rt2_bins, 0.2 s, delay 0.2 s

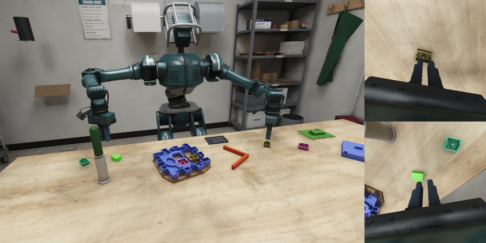R 438 -445 114, 0 1 -100, -53 -85 -1, 13. L 505 341 54, 0 0 -100, -79 61 0, 12. Base. Camera 1241 -264 466, -92 20 -35, 22 98 -2

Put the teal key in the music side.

0 130 102 118 127 129 103 226 128 128 128 128 128 128 226 128 128 128
